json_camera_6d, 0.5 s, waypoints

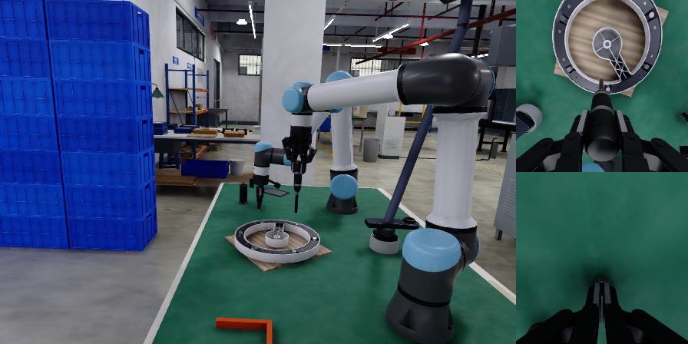R 6 154 1612, -7 97 23, 1 23 -97, 2. L 149 -20 1225, -3 97 23, -76 -18 63, 29. Camera 542, 3 -97 -23
{"right": {"position": [0.006, 0.154, 1.612], "rotation": [0.998, 0.064, 0.022, 0.007, 0.227, -0.974], "gripper": 0.002}, "left": {"position": [0.149, -0.020, 1.225], "rotation": [-0.652, 0.157, -0.742, -0.758, -0.177, 0.628], "gripper": 0.029}}

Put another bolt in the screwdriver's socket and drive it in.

{"right": {"position": [0.009, 0.130, 1.602], "rotation": [1.000, 0.002, -0.015, -0.015, 0.207, -0.978], "gripper": 0.000}, "left": {"position": [0.149, -0.021, 1.225], "rotation": [-0.651, 0.157, -0.742, -0.758, -0.177, 0.628], "gripper": 0.000}}
